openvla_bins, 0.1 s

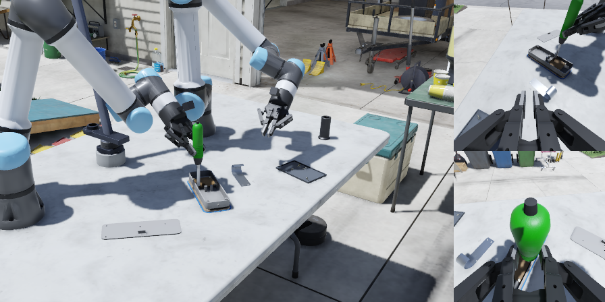R -97 -13 1554, 56 79 -26, -68 27 -68, 31. L 138 -72 1704, -38 80 -46, -90 -20 40, 12. Camera 758, 2 -92 -40

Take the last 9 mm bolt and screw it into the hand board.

127 128 128 128 128 128 65 128 128 128 128 128 128 36
